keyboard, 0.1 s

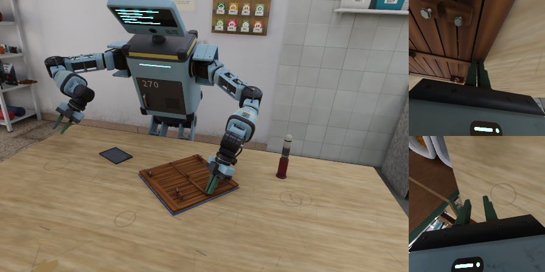R -668 511 1146, -55 77 -33, 80 59 4, 28. L 47 611 846, -37 89 -27, 58 -1 -82, 4. Base. Camera 646, 2 41 91, 100 -4 0

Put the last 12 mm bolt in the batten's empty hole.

L> w1 x4
